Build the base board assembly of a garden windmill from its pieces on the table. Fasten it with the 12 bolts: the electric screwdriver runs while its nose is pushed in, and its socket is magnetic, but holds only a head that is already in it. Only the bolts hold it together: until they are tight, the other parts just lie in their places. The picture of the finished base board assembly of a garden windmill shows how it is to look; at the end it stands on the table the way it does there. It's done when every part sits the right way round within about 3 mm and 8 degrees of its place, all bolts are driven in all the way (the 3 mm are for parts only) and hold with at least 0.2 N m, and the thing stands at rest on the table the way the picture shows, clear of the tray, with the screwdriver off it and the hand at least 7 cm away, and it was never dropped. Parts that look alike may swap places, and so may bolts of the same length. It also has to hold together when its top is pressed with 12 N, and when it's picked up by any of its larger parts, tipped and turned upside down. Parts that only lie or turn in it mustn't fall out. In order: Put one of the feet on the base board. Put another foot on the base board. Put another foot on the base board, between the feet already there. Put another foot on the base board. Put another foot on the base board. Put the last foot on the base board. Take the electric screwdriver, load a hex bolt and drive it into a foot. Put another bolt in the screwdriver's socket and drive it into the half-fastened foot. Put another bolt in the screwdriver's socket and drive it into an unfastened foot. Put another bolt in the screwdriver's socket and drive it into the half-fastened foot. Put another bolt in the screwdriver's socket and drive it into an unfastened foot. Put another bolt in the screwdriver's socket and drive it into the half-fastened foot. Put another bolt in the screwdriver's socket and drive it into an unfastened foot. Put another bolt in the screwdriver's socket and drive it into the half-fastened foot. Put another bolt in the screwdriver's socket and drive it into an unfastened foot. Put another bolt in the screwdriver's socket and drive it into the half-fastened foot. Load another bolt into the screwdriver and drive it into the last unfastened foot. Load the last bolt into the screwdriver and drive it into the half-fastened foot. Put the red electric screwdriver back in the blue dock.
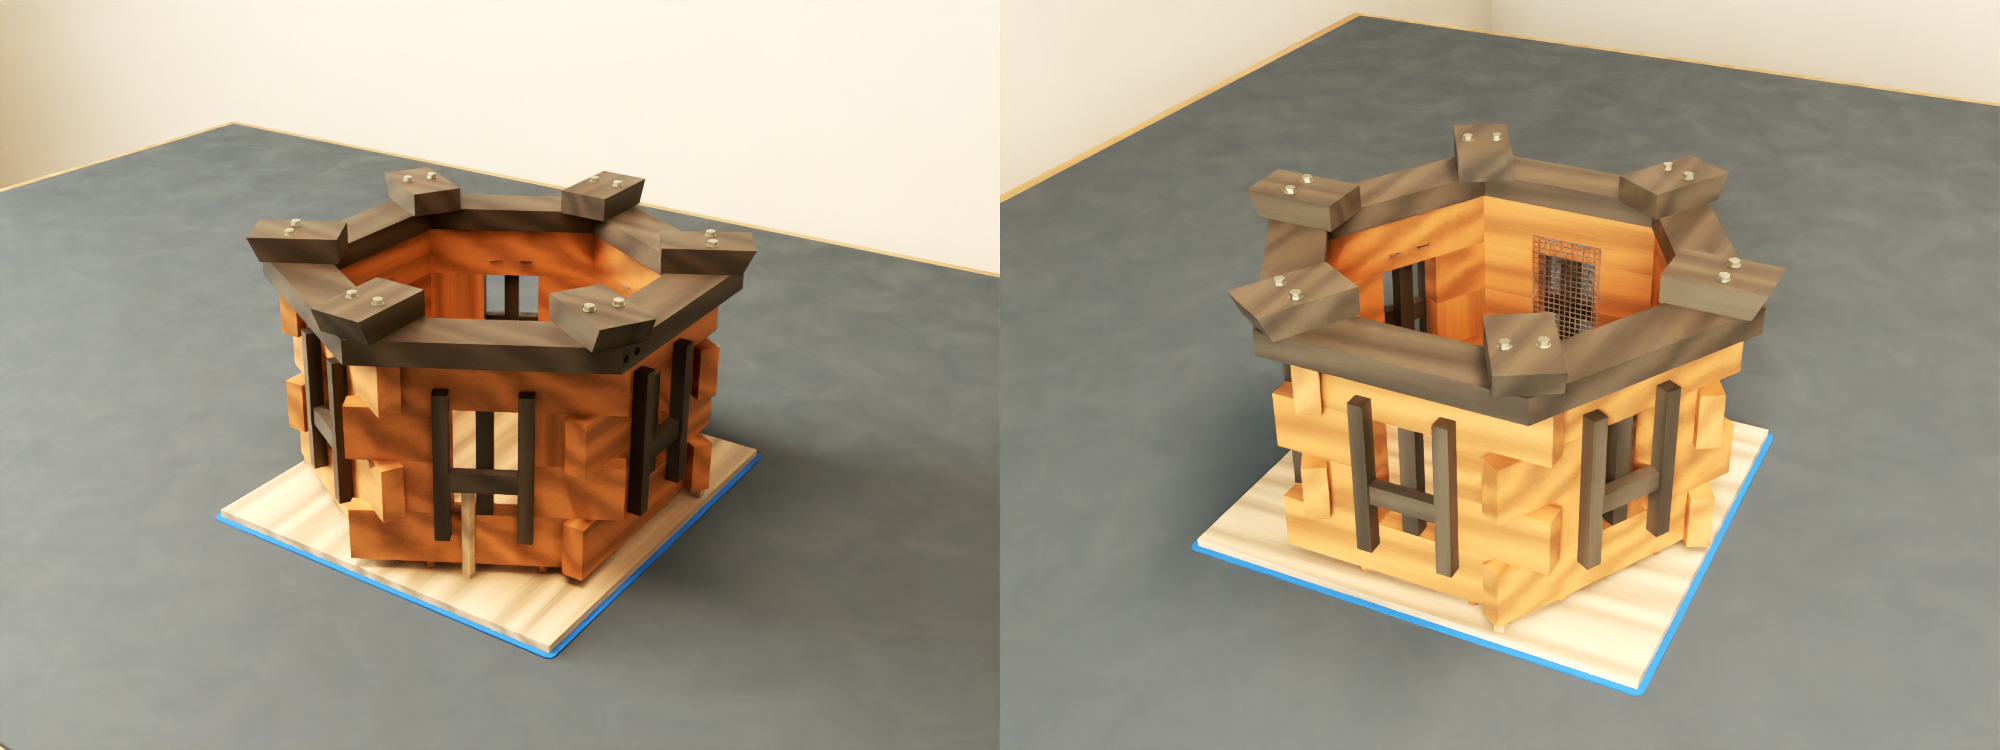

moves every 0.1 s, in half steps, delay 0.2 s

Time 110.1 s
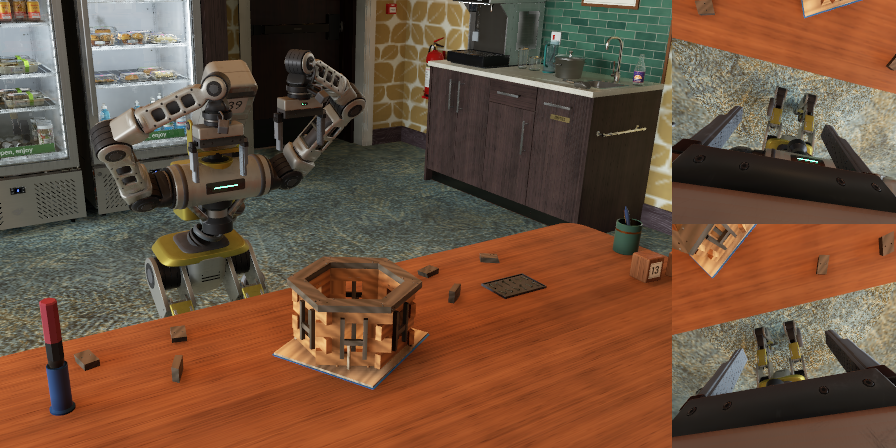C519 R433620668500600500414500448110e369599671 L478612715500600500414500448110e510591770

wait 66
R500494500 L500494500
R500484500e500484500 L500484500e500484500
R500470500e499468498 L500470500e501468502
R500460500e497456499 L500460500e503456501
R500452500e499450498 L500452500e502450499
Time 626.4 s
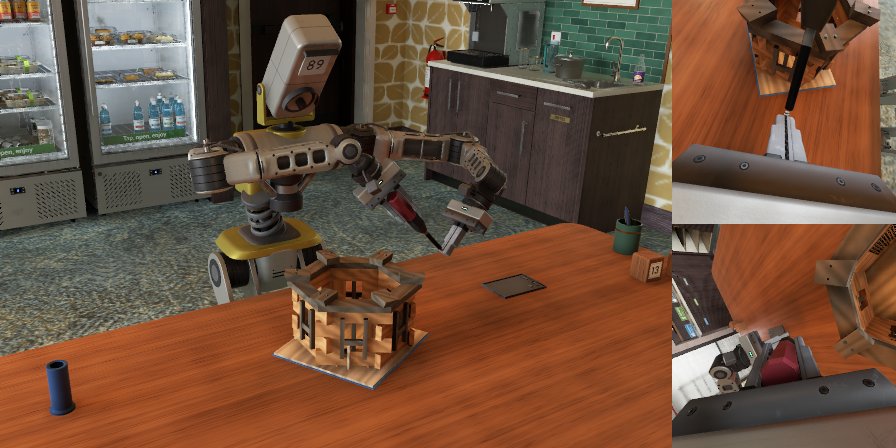C519 R544632638568572513432569477030e437600613 L568663658447575462442500581002e592621751

hold
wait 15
L498498501
L497496499
L497494497
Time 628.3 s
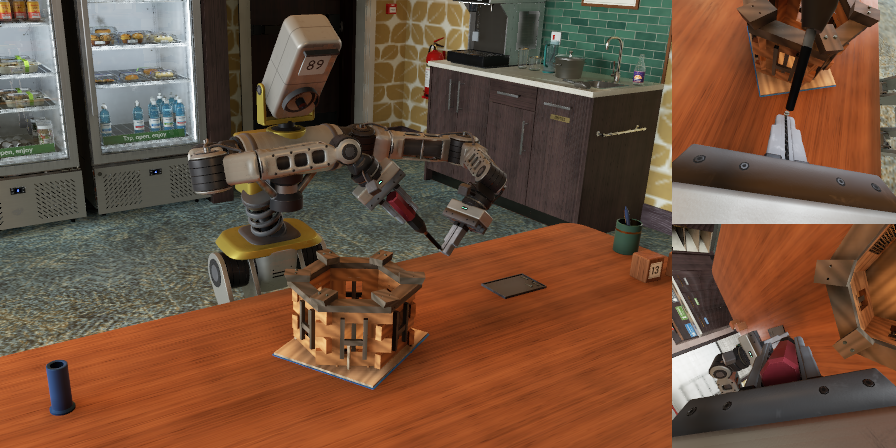C519 R544632638568572513432569477030e437601613 L568663658447575462442500581002e592621751

R500498500503504501500 L497494497
R500500500510512507500 L498496496499498498500
R498500501516520510500 L498496496497498499500
R496502502519522513500 L497498499497498499500
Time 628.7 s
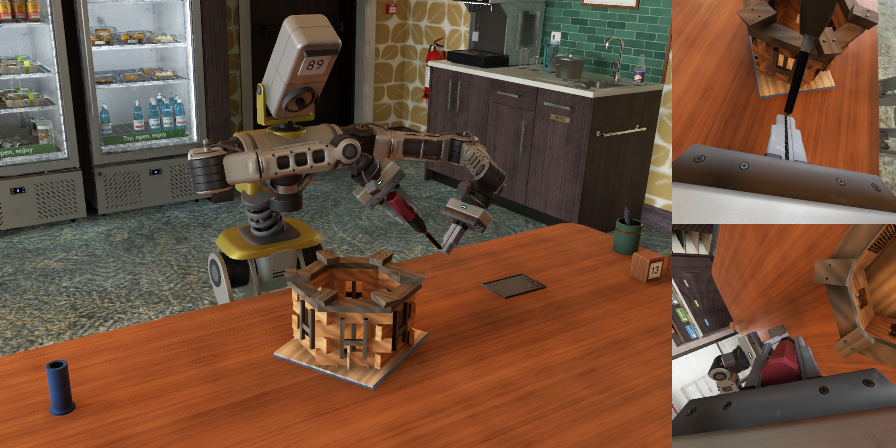C519 R544632638568572513430569480030e437600613 L568662657447576462441500581002e592621750

R496502502519522513500 L494498501497498499500
R498502501519524513500 L496498502497496499500
R501502502519524513500 L498496501
R499502503519522513500 L501496502497498499500
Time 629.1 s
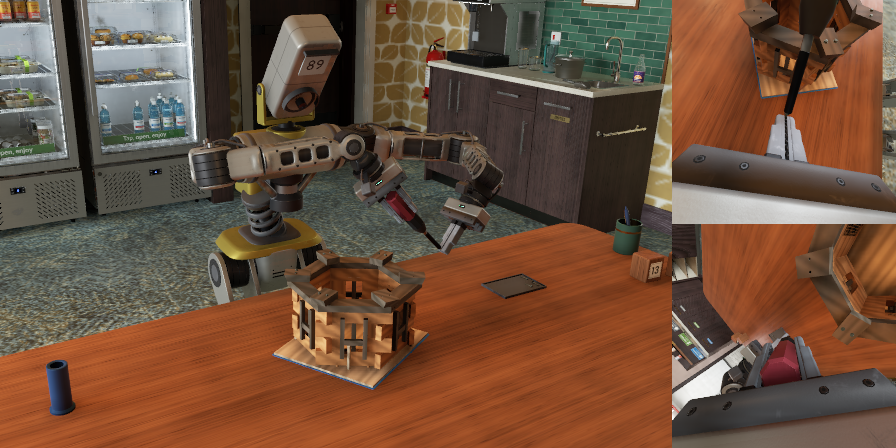C519 R543632637562577512422563502030e439598614 L567662657449576459440502580002e592621751

R498502501513518509500
R500500500500500500500e501492502 L499496498
R502500499487484491500 L497498497501502502500
R503500501481478487500
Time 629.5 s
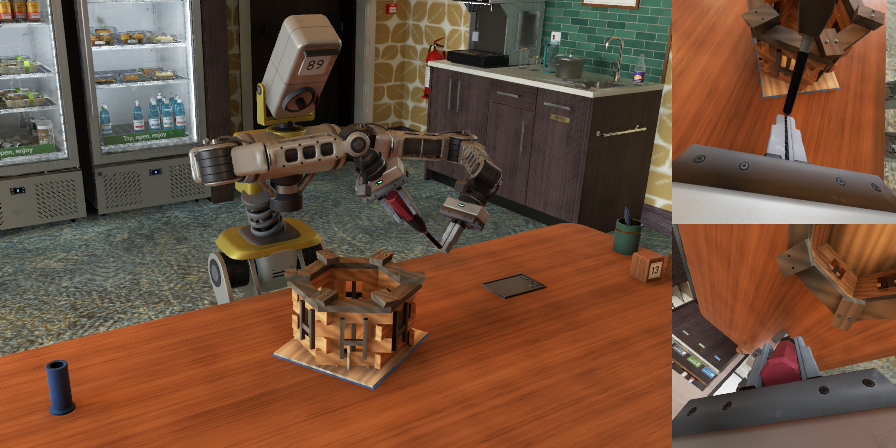C519 R543632638558580513419555519030e441597615 L567661657450576458439504579002e592621753

R503500501481476487500 L497498499501502502500
R503500503481476487500 L499498498502504504500
R503500501483478486500 L499498498
R503500501483476486500 L497498499501502502500
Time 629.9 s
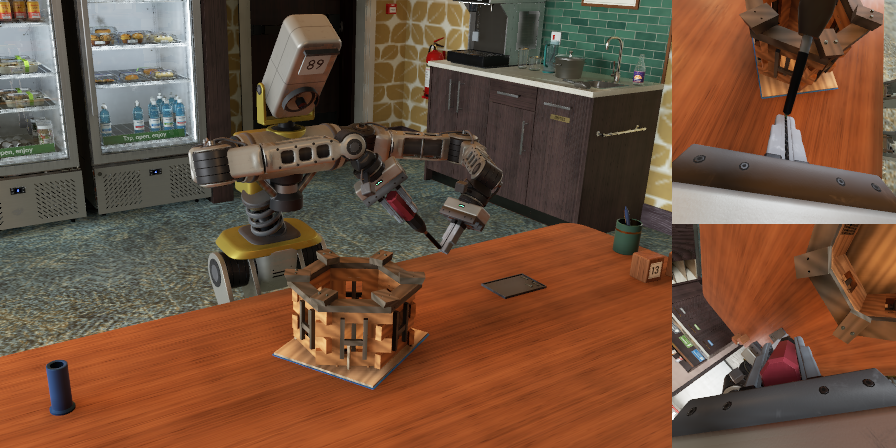C519 R543632637563576512423564498030e439597614 L567661657449576459440502580002e592621752

R501496502481476487500 L498498501501502502500
R502496504481478487500 L500498500502504504500
R503498501481476487500
R502498499483476486500 L500500500503502501500
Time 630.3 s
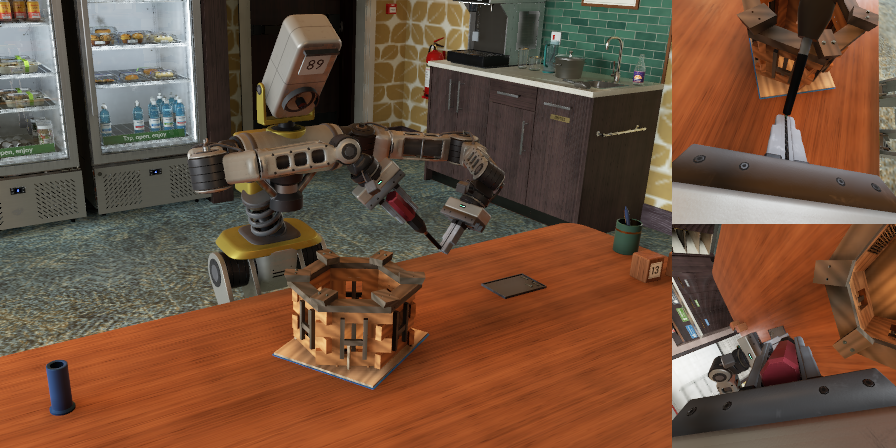C519 R544631638569571513433570475030e437600613 L567661657447575461441500581001e592621751

R501498502483478486500 L500498500503502501500
R501498502481478487500 L500498500503502501500
R501498502481476487500 L500498500501504502500
R501498502483476486500 L500500500501504502500
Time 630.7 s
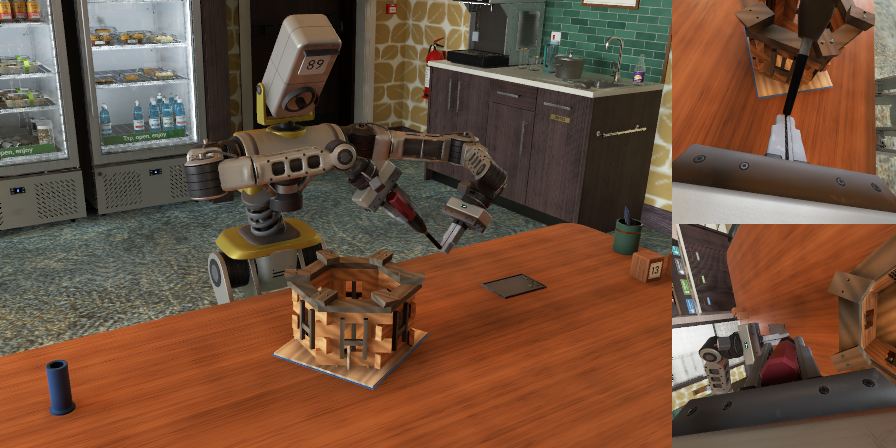C519 R544631638574566515446571454030e435603612 L567661657445576464443498582001e592621749

R501498502481478487500 L500500500502502504500
R502498504481478487500 L498500501503502503500
R501496502481476487500 L498498501
R501496502483476486500 L500498500501502502500
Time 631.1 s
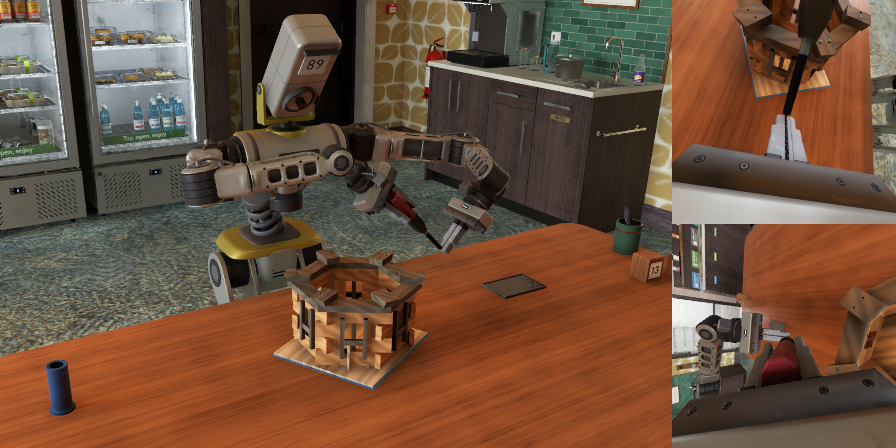C519 R545631638577560520463568436030e433607611 L567661657443575466445496583001e592621748

R501498502485480487500 L500498500501502502500
R501498502490490493500
hold
hold
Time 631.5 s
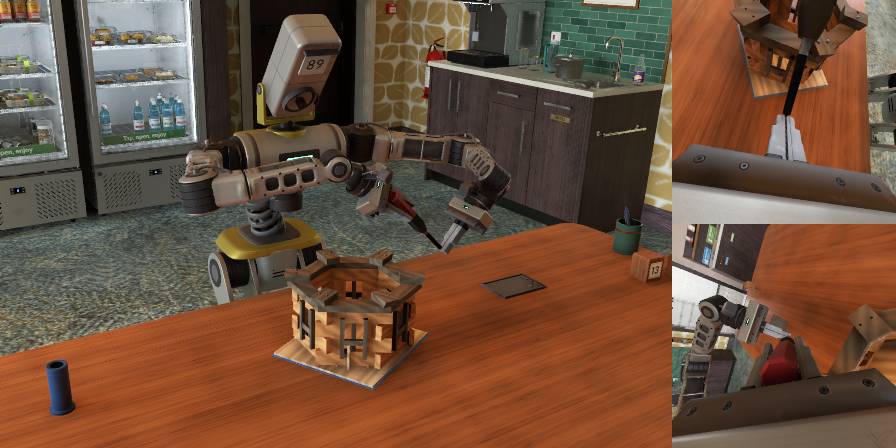C519 R545630638579556525481561423030e432611611 L567661657442575468446495584001e592621747

R500500500
hold
hold
hold
hold
hold
hold
hold
R500500500
hold
R500500500500500500500
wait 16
L500500500500500500514
L500500500500500500510
hold
